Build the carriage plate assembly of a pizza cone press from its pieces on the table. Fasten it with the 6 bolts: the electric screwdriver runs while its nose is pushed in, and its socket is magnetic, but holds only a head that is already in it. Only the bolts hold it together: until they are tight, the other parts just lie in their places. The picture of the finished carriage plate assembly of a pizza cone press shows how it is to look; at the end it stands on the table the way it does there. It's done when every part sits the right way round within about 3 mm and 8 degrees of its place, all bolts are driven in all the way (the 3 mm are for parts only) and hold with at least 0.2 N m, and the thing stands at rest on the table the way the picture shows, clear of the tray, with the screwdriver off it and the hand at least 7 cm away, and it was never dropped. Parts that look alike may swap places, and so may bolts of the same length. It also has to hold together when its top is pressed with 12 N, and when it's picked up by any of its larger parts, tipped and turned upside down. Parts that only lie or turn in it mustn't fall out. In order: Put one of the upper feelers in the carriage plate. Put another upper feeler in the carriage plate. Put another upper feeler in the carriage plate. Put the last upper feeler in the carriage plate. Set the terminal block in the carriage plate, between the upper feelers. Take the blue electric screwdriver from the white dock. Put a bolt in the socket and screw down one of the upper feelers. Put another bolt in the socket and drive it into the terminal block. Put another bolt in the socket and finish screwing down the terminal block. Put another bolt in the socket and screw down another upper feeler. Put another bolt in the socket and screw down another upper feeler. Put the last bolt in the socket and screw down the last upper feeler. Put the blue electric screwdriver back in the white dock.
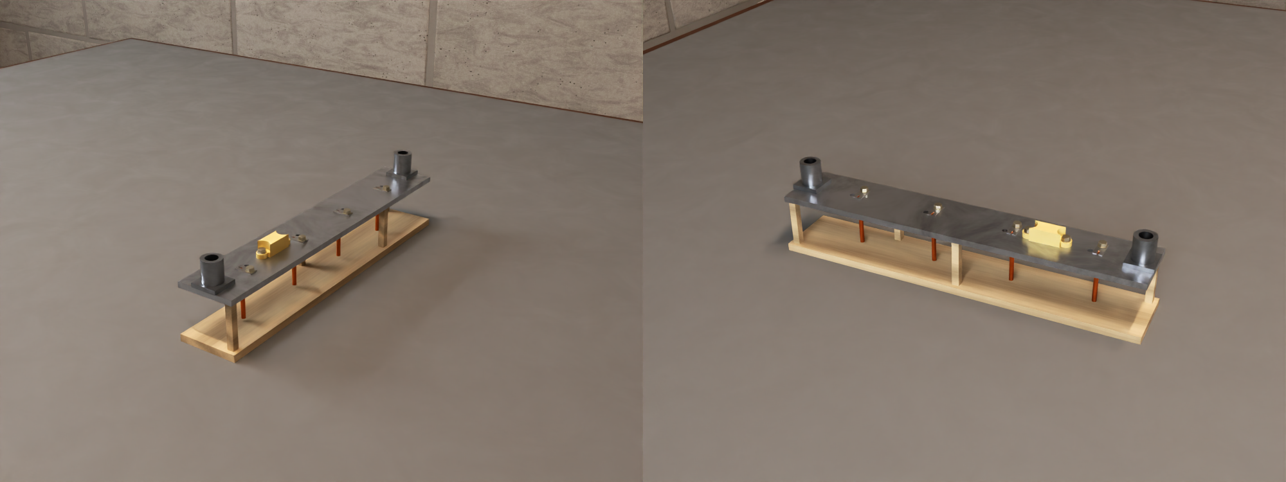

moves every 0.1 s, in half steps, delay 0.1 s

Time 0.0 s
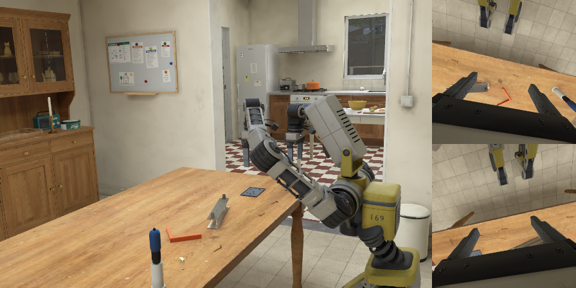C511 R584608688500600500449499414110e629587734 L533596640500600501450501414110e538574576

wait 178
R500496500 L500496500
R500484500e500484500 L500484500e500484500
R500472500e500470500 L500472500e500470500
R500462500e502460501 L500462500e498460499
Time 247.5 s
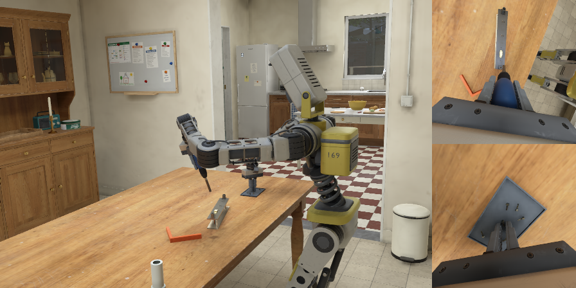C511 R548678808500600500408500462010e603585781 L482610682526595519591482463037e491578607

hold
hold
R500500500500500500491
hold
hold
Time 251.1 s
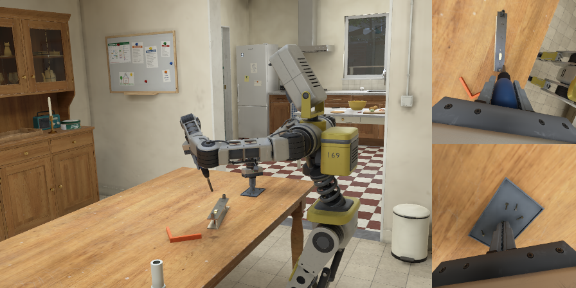C511 R547676807500600499408499462002e604584782 L486611686524595519592484463037e491578610

R475468439480516509500 L567508577502498516500
R465474418472522510500 L565508573503498514500
R456478402465526510500e502498501 L557510563502498511500
R455482392460528510500 L539506542502500508500e506496539
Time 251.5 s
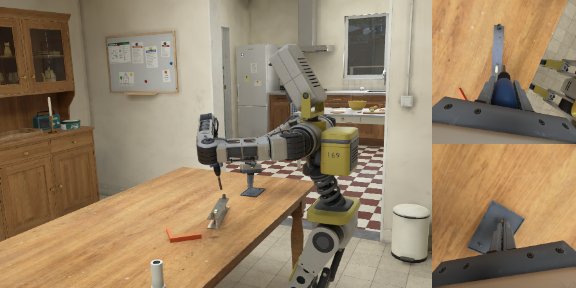C511 R542669795493599486404489474002e607581783 L500614702513597520593495464037e491578621

R457484389460526510500e499512497 L525502524501500506500
R456482388460526507500 L512498510
R456486388459526504500
R452480390457524503500
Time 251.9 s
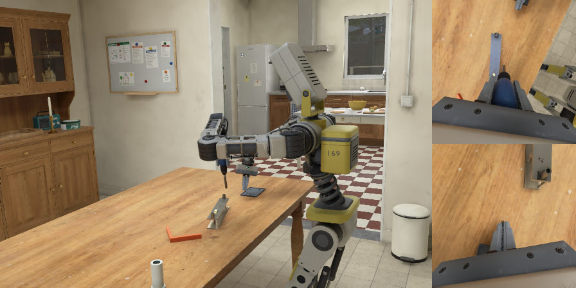C511 R532665771481590461402478498002e606583782 L506615708509597521594499465037e492577627

R455476392457524503500 L498496499
R459476395456522502500e484524495
R460478396455520499500
R458478396456518498500
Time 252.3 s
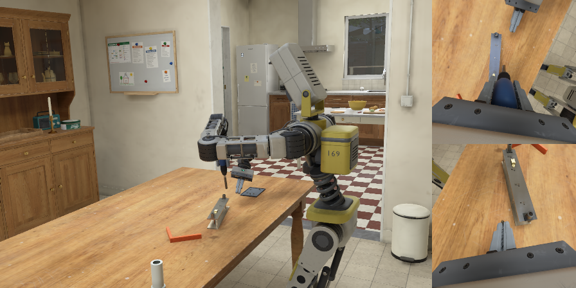C511 R523661750471576441404479520002e603588781 L506615708509597521594499465037e492578627

R456476395456518498500
R461480406459516497500
R468484420464512496500
R478488445475508498500
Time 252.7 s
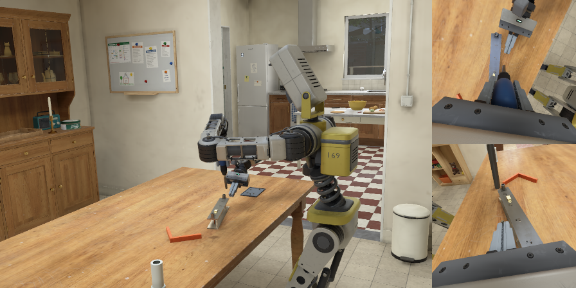C511 R513656725462551423409492540002e598597777 L506615708509597521594499465037e492578627

R487492465484504499500
R494496484
R499500494498500499500
hold
